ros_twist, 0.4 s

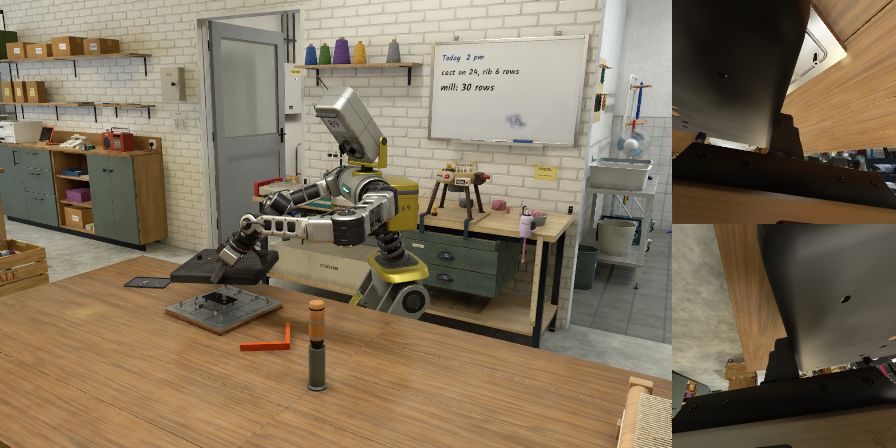R 456 -26 143, 55 -19 -81, 36 93 2, 0. L 560 242 143, 54 -23 -81, 37 93 -2, 0. Base. Camera 541 1762 666, -21 -95 -24, -98 22 0

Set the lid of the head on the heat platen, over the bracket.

right_twist: {linear: {x: -0.008, y: -0.089, z: -0.001}, angular: {x: 0.01, y: -0.01, z: -0.21}}
right_gripper: {position: 0.000}
left_twist: {linear: {x: 0.041, y: -0.110, z: 0.000}, angular: {x: 0.00, y: 0.00, z: -0.20}}
left_gripper: {position: 0.000}
cmd_vel: {linear: {x: 0.029, y: 0.003}, angular: {z: 0.097}}
